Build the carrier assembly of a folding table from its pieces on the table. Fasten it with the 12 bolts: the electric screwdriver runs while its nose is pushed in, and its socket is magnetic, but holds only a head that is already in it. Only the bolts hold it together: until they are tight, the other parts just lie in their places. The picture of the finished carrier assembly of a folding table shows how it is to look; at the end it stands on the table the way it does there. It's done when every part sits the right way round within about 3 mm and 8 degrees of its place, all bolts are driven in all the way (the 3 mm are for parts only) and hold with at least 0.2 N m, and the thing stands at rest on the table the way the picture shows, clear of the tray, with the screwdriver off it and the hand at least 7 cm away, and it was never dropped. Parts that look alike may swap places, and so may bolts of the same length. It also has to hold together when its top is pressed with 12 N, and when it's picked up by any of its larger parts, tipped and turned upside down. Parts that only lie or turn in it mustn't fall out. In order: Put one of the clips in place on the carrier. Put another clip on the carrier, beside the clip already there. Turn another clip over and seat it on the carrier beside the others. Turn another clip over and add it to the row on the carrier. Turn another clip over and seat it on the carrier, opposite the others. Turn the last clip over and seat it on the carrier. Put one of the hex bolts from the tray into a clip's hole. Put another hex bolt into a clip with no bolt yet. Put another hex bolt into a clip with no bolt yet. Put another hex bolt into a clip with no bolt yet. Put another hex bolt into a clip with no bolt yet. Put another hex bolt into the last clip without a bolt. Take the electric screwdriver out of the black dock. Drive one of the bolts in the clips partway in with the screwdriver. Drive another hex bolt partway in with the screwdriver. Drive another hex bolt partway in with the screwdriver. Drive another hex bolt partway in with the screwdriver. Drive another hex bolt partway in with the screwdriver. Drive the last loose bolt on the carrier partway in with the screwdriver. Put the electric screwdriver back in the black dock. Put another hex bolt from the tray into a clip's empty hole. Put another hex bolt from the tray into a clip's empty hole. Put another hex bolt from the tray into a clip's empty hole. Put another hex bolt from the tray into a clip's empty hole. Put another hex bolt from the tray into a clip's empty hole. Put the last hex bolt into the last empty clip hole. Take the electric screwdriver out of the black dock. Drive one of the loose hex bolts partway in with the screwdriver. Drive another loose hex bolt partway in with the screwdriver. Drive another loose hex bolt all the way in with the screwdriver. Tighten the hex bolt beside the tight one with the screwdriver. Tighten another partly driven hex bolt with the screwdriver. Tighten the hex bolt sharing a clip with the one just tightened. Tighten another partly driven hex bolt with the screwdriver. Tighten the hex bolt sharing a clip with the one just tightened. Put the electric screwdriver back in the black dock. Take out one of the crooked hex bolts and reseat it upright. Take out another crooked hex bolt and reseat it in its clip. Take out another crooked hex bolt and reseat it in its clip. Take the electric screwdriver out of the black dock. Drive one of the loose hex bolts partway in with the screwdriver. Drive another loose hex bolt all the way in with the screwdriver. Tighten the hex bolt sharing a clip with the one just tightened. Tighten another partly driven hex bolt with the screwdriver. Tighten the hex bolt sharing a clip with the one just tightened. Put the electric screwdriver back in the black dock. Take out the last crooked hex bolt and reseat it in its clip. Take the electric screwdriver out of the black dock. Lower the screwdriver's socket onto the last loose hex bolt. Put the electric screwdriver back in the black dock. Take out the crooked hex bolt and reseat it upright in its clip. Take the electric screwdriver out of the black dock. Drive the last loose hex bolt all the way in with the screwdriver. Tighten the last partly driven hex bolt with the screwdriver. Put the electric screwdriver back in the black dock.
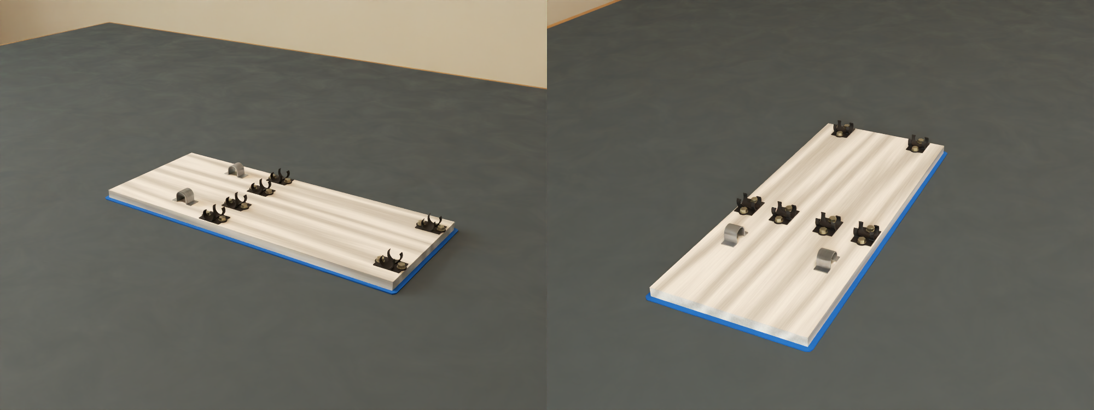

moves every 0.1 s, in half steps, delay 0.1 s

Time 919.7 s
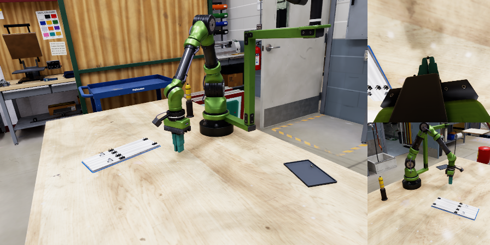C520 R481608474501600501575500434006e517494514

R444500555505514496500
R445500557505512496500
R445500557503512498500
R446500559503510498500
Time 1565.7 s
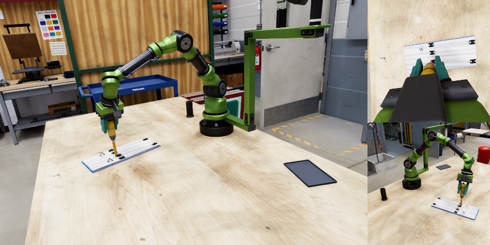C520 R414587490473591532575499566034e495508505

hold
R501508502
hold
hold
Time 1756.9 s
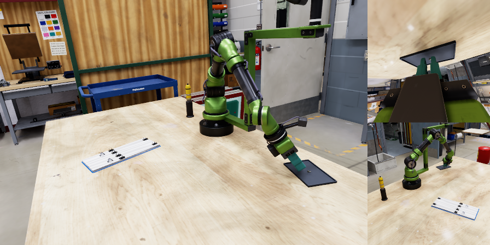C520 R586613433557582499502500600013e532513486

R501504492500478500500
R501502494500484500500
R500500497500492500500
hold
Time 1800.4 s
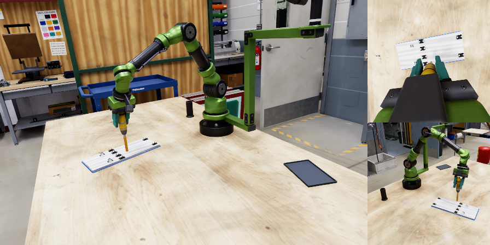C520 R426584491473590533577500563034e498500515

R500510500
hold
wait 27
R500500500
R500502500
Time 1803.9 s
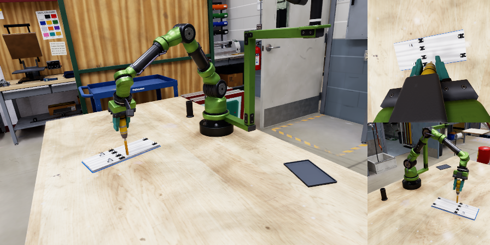C520 R426587491473590533577500563034e498501514

R500502500
hold
R501502502
hold
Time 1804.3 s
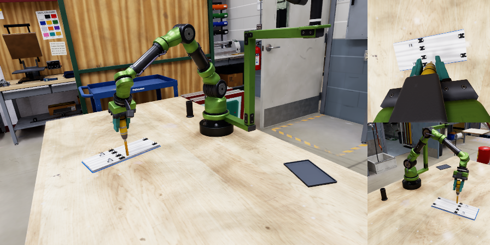C520 R426588492473591533577500563034e498501514

R500500500
hold
hold
Re509502489
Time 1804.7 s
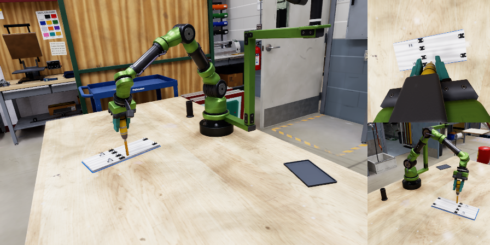C520 R426588492473591533577500563034e497501514

hold
hold
hold
hold
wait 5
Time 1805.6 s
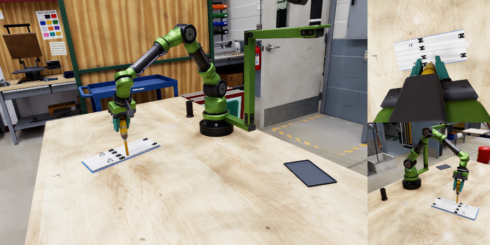C520 R426588492473590533577500563034e499501513

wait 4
R500498500
hold
hold
R500496500
R500492500
R500492500
R500492500
R500492500
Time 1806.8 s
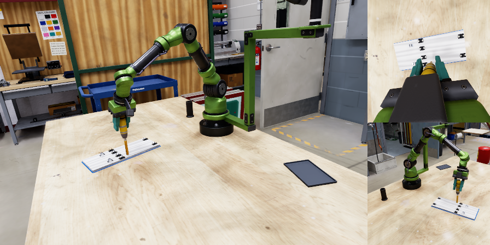C520 R426587492473590533577500563034e499501513

R500492500
R500492500
R500492500
R500494500
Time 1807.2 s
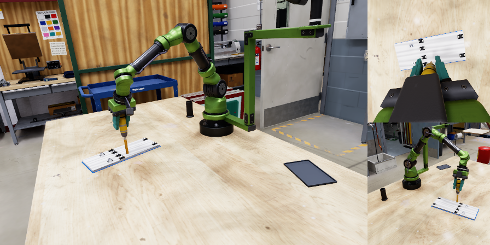C520 R426585492473590533577500563034e499500513

R500494500
R500492500
R499490498
R495490494
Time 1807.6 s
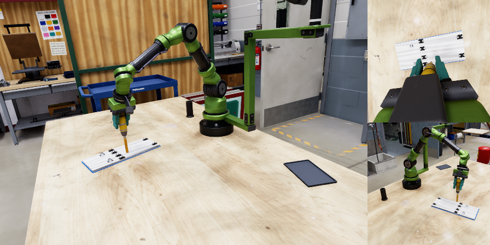C520 R426584492473590533577500563034e500500514

R492492489
R484498477
R471500464
R467502457
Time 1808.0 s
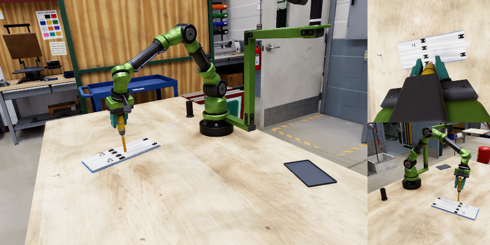C520 R423583488473590533577500563034e497503510

R468500459
R478500469
R487500482
hold
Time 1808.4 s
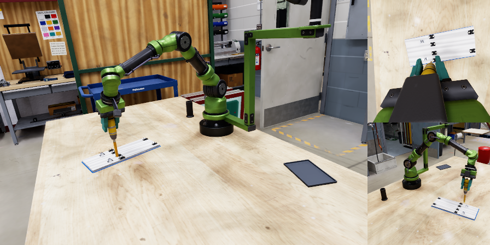C520 R417583481473590533577499563034e492509506

R499498498
hold
hold
Re511504485
hold
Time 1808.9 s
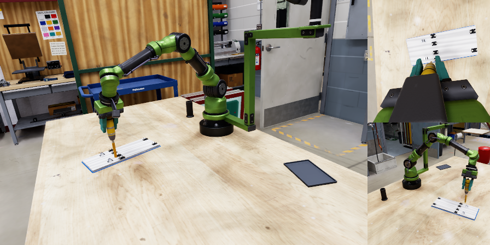C520 R417583480473591533577500563034e493509505

hold
hold
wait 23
R501500502
R502500503
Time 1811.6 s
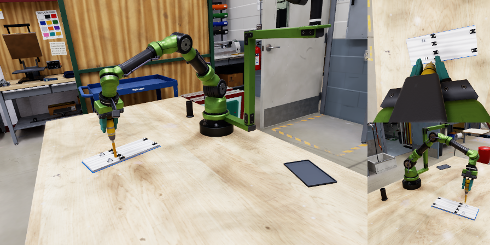C520 R417583480473590533577500563034e494509504

R502500503
R502500503
R504500505
hold
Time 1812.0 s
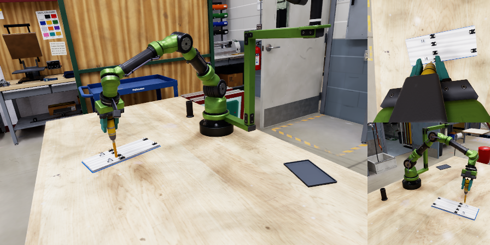C520 R418583481473590533577500563034e494508504

R502498503
R502498503
R502500503
R502500503
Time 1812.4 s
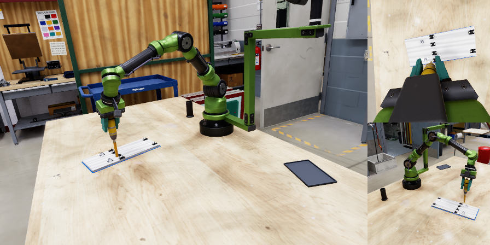C520 R418583482473590533577500563034e495508505

R504500505
hold
R502498503
R502500503
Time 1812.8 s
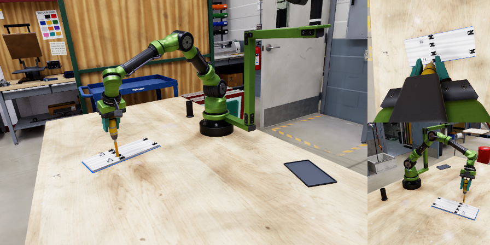C520 R419584483473590533577500563034e495507505

R502500506
R504500505
R502498503
R502500503
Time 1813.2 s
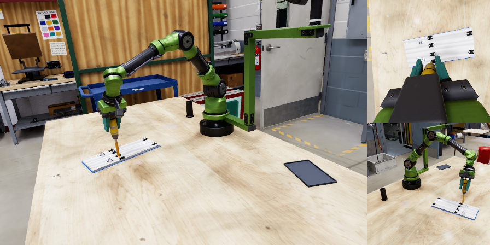C520 R419584484473590533577500563034e496506506

hold
R502500503
hold
hold
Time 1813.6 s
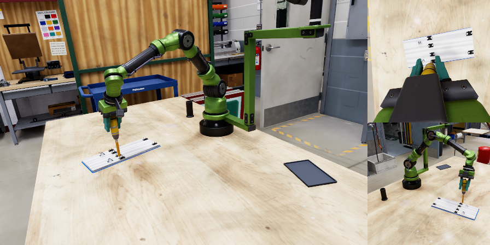C520 R419584484473590533577500563034e496506506

R500498500
hold
Re509504489
hold
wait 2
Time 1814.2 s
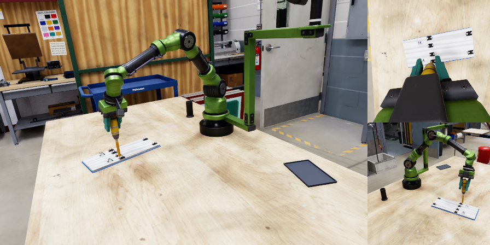C520 R419584484473590533577500563034e497506505

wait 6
R500500500
R500502500
R500506500
R500506500
R500506500
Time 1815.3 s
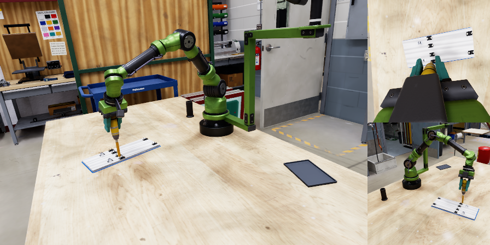C520 R419585484473590533577500563034e497507504

R500506500
R500506500
hold
hold
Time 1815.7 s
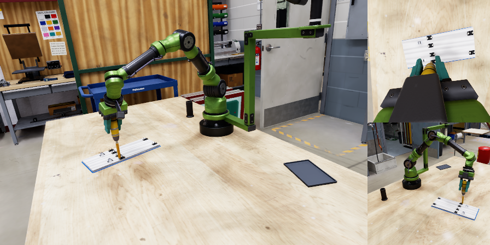C520 R419586484473590533577500564034e497507504

hold
hold
hold
hold
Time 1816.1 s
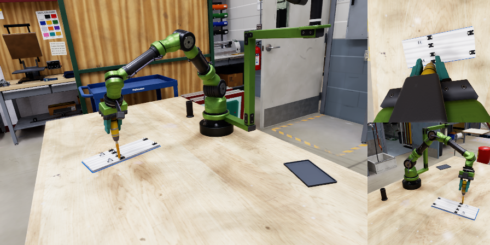C520 R419586484473591533577500563034e497507504

hold
hold
hold
hold
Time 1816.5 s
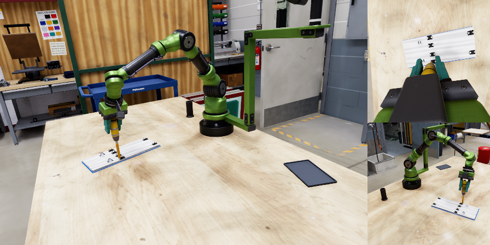C520 R419586484473591533577500563034e497507504

R501502502
hold
R502500503
hold
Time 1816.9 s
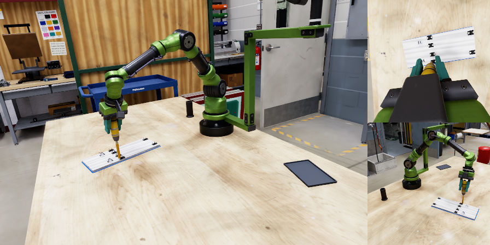C520 R419586484473591533577501563034e497507505

R501502502
hold
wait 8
R498504501
R498508501
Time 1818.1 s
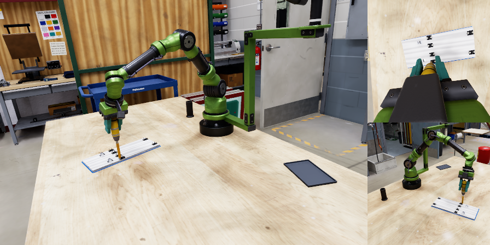C520 R420586484473591533577500563034e497507504

R498510501
hold
hold
R500500500
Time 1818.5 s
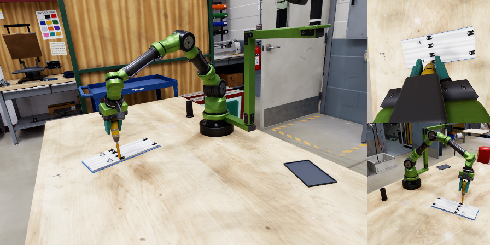C520 R419587485473591533577500563034e497507504

hold
R500500500
hold
hold
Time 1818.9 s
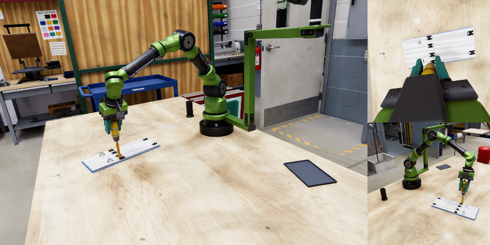C520 R419586485473591533577500563034e497507504

hold
Re506504491
hold
hold
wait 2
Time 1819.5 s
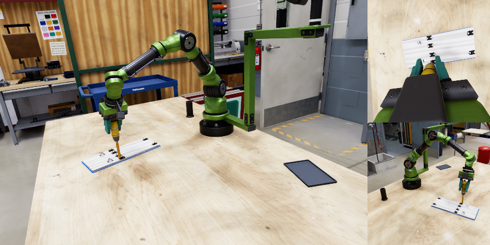C520 R419586485473591533577500563034e497507503

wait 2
R500504497
R500506497
R502508499
R500510500
hold
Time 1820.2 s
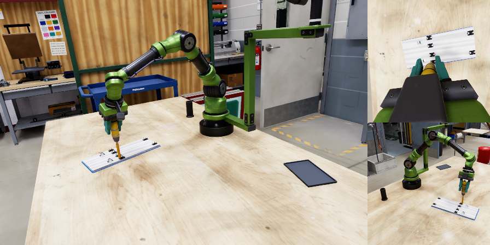C520 R419587484473590533577500563034e497507503

hold
hold
hold
hold
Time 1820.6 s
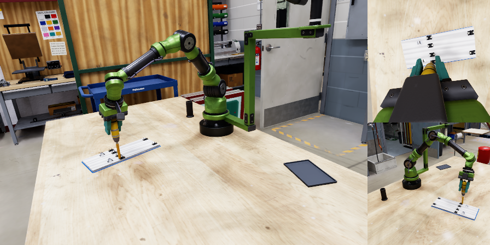C520 R419587484473591533577500563034e497508503

hold
hold
hold
hold
